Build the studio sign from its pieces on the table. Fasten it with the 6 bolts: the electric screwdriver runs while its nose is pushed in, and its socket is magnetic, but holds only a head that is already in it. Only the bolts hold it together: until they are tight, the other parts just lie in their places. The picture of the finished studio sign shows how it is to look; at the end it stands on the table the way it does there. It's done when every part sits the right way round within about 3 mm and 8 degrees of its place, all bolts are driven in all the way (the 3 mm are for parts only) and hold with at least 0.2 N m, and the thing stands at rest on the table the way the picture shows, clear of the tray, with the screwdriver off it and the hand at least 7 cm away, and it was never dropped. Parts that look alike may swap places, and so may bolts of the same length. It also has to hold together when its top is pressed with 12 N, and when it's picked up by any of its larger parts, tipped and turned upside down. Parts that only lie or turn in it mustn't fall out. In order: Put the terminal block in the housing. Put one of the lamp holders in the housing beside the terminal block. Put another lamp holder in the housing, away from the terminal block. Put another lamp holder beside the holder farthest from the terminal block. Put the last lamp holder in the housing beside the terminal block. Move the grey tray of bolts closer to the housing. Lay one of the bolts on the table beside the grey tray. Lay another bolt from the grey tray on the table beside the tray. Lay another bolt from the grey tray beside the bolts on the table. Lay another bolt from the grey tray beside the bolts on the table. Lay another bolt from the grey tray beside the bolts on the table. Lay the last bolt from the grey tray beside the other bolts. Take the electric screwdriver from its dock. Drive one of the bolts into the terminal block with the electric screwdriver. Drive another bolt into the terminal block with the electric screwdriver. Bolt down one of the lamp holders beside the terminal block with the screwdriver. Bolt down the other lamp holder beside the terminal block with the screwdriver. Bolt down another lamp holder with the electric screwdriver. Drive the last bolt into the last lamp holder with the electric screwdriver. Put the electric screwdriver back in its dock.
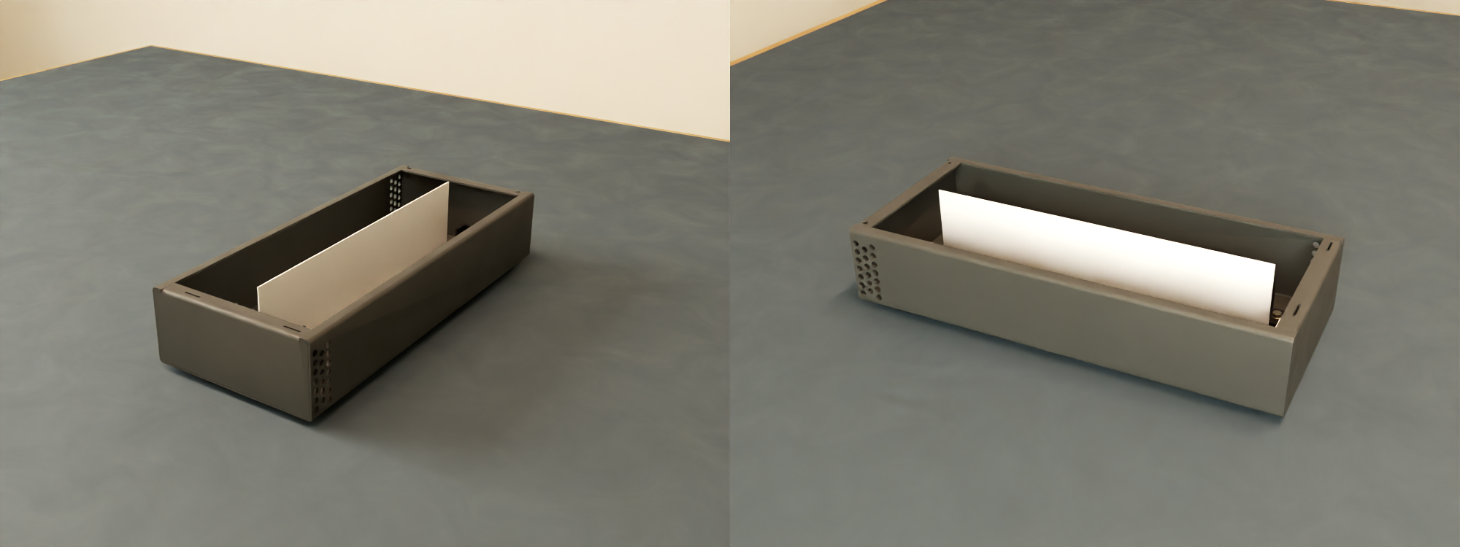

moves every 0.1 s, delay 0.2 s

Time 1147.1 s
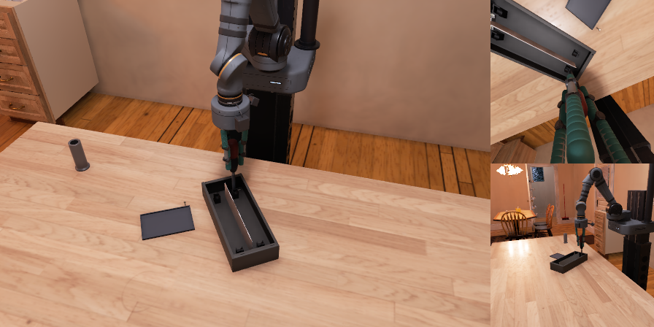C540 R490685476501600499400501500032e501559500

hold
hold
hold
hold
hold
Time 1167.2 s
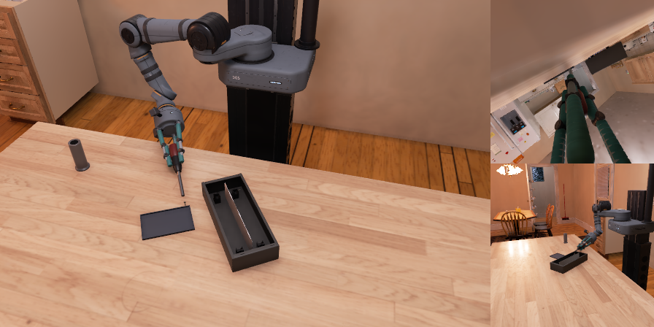C540 R443710504524531408592522531031e409631581

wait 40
R500500498
R501501495500500499500
R502502493
R503502491500501499500
R503501492500501499500
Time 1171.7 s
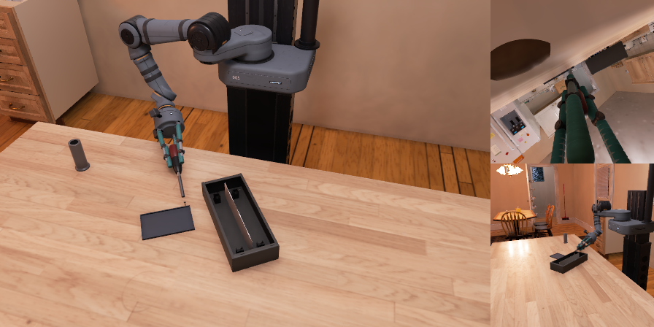C540 R444711503524531408593521532031e408632579

R503500493
R502500494
R502500494
R502500495
R501500496
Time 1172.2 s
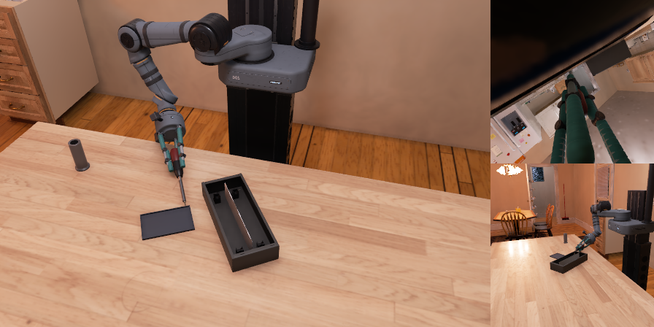C540 R445711499524530408593520531031e409633575

R500500496
R500500497
R501500498
R501499498
hold
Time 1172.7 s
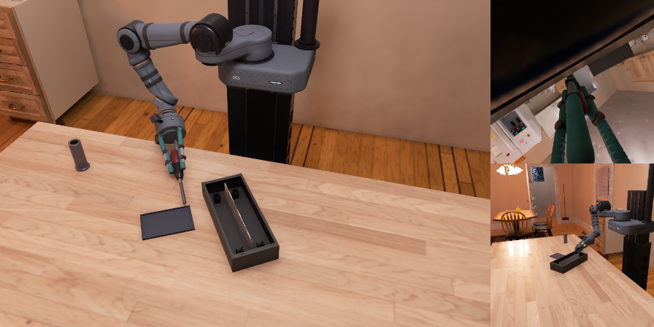C540 R445711497524530408593520531031e409634573

hold
R500500498
R500500499
R500499500
R499498501
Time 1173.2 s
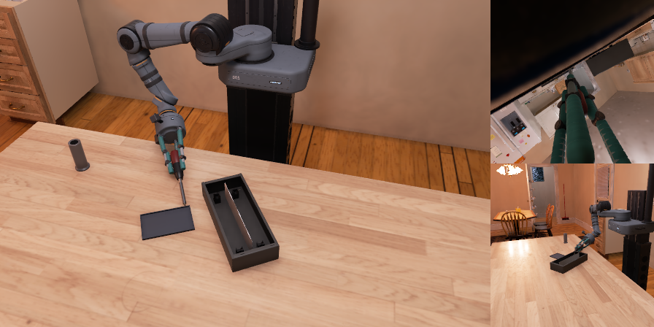C540 R445711497524531408593520531031e409633573

R498497506
R498497511
R498497513
R498498510
R499499506
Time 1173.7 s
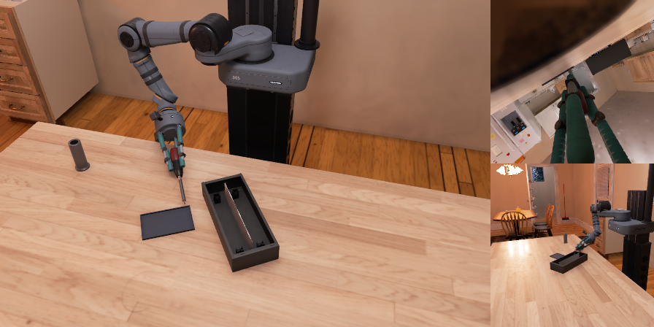C540 R444710500524530408593520531031e409632577

R499500502
hold
hold
hold
hold
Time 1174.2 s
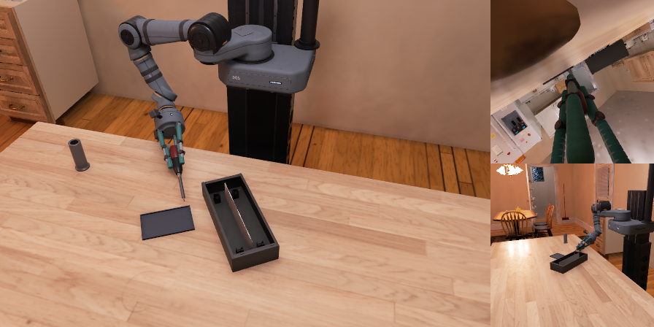C540 R444710502524531408593520531031e409632579

hold
hold
hold
hold
hold
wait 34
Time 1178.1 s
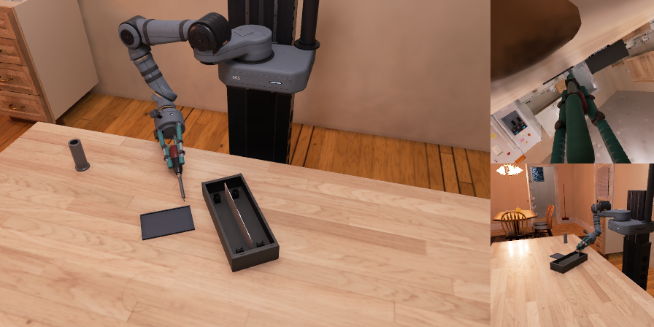C540 R444710502524531408593520531031e409632579

hold
hold
hold
hold
hold
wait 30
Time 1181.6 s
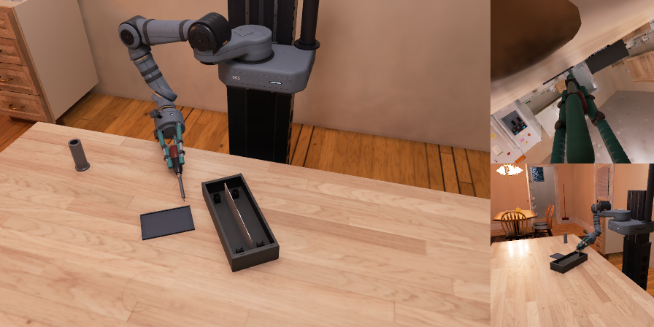C540 R444710502524531408593520531031e409632579

hold
hold
hold
hold
hold
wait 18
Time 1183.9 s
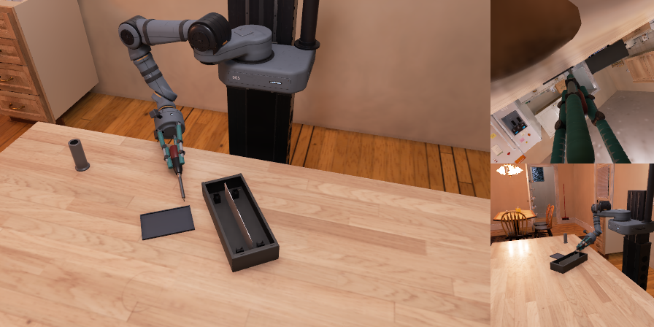C540 R444710502524531408593520531031e409632579

hold
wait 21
R500498500
R500495500
R500490499501498503500
R501480497503494507500
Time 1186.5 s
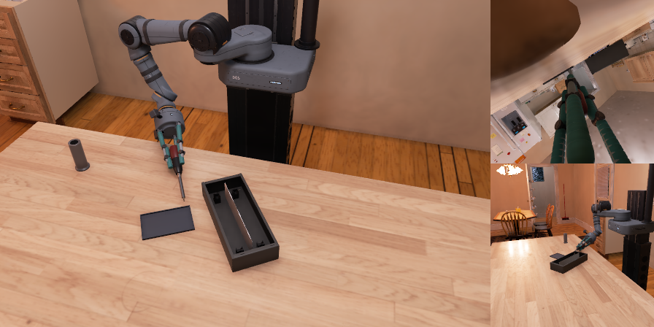C540 R444709502524531408593520531031e409631579

R502471493504490513500
R504463489505484519500
R506459486506478524500
R508459483506473527500
R509461483505469529500
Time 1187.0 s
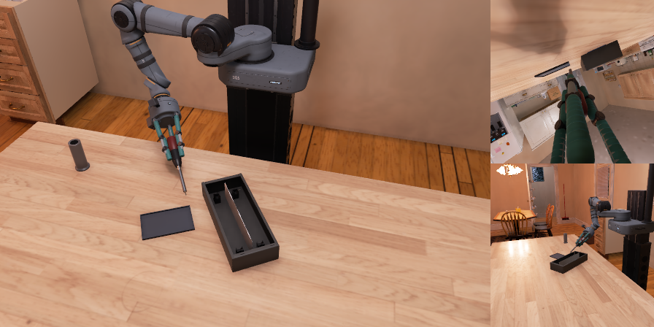C540 R445695499532545417578537550031e411599560

R510463484504467530500
R512465484503466529500
R515469482502465528500
R517474481502464528500
R521477480503464528500
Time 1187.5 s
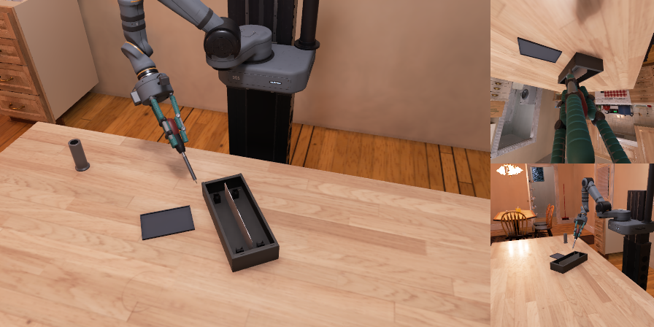C540 R450676490540574446509556583031e442563530

R525480481504464527500
R529483483505464525500
R529487483507464524500
R529493482509466522500
R528500482509470519500
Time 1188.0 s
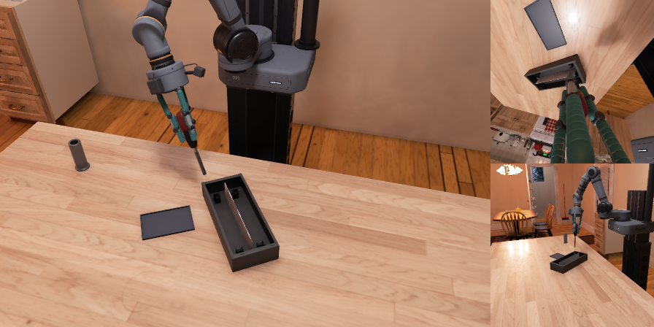C540 R463665480524594477432533565031e481551520

R524509485508476515500
R517516491506483510500
R508523496504490505500
R503526499502495502500
R500524500
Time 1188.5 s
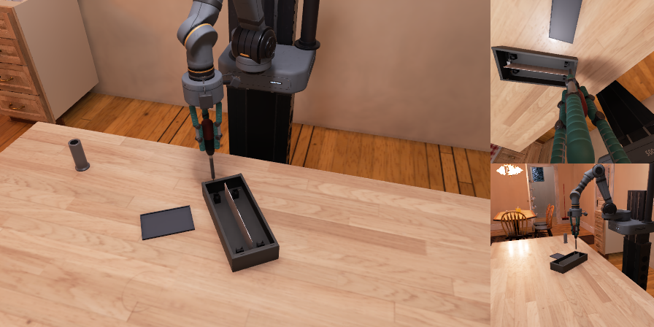C540 R476669473501600497404502529031e494553509

R500518501
R500510501
R500504501
hold
hold
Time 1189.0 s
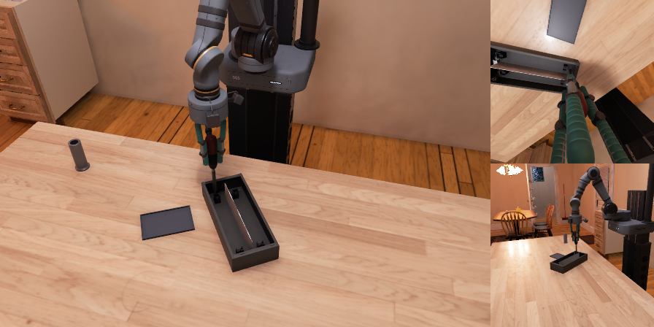C540 R476679473500600499404501527031e492556503

R500499500
hold
hold
hold
hold
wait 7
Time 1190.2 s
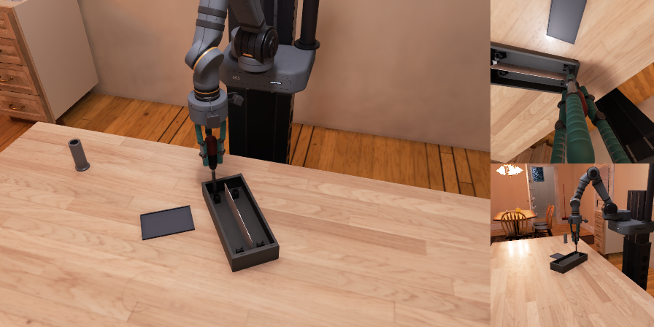C540 R476679473500600499404501527031e491556502

hold
hold
hold
hold
hold
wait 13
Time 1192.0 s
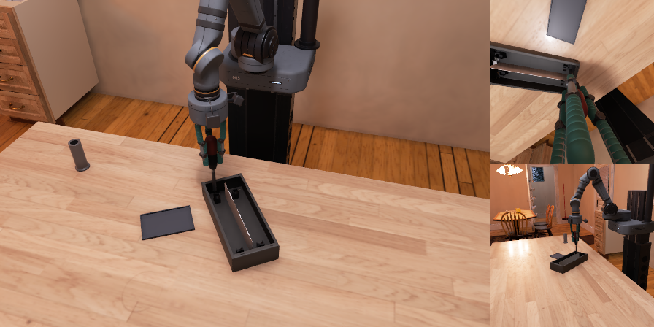C540 R476679473500600499404501527031e491556502

hold
hold
hold
hold
hold
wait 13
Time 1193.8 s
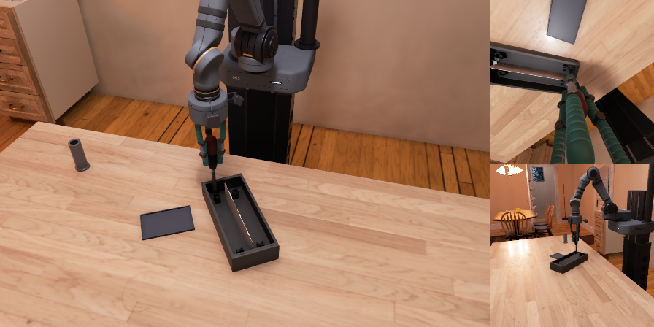C540 R476679473500600499404501527031e491556502

hold
hold
hold
hold
hold
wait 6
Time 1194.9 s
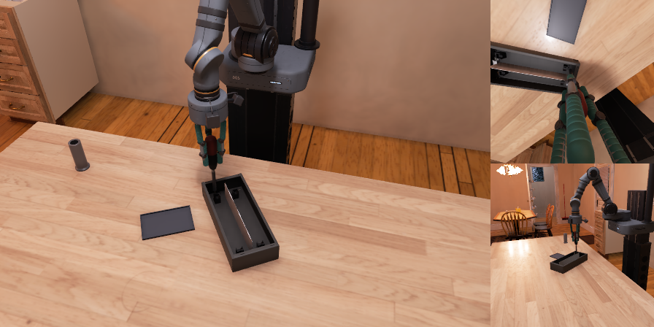C540 R476679473500600499404501527031e491556502

hold
hold
hold
hold
hold
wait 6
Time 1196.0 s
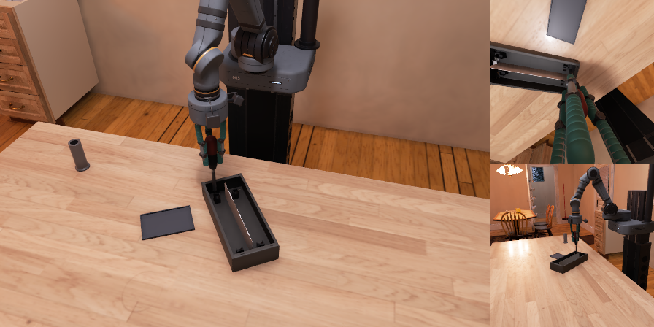C540 R476679473500600499404501527031e491556502

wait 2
R500500500
R501501499
R501503499
R501504498
R501504498
R501503498
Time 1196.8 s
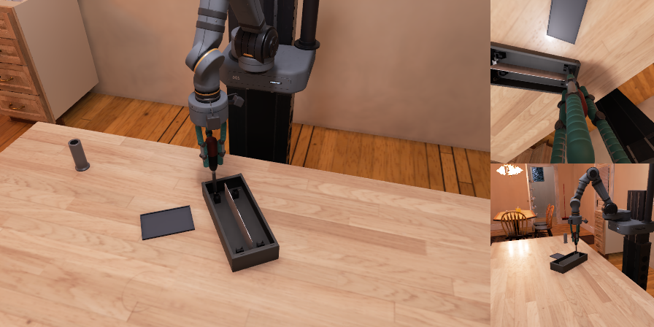C540 R476681472500600499404501527031e491557502

R501503499
R500503499
R500504499
R500504499
R500503500
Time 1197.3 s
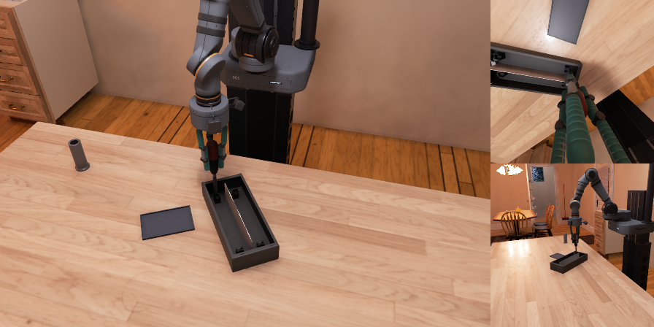C540 R476683471500600499404501527031e490559499

R500503501
R500504501
R500504501
R500503500
R500499500
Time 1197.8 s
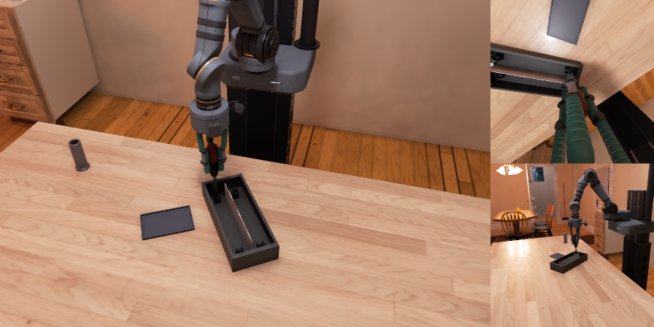C540 R476685471500600498404501527031e490560497

hold
hold
hold
hold
hold
hold
